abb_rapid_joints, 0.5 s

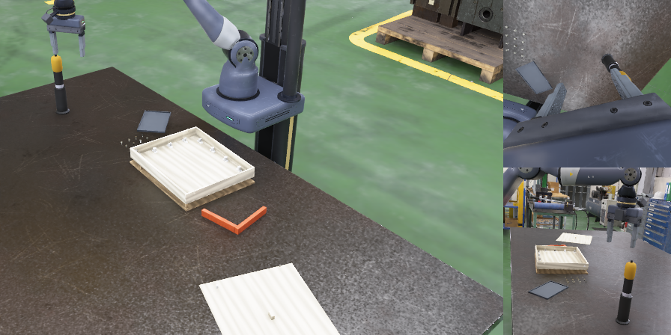R joints 25 50 35 0 95 -65, 602 -246 260, 0 0 -100, 64 -76 0, 80. Torso joints 430. Base. Camera 1513 1542 1062, -60 -60 -54, -73 68 5
MoveAbsJ [24.5,49.6,35.4,0.0,95.0,-64.7], vmax, fine, tool0;
g_MoveTo 80.4;
Set_torso [430.0];
Set_base [0.0,0.0,0.0];

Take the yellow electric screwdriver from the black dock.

MoveAbsJ [24.5,49.5,35.4,0.1,95.0,-64.6], vmax, fine, tool0;
Set_base [-0.8,-101.4,0.0];
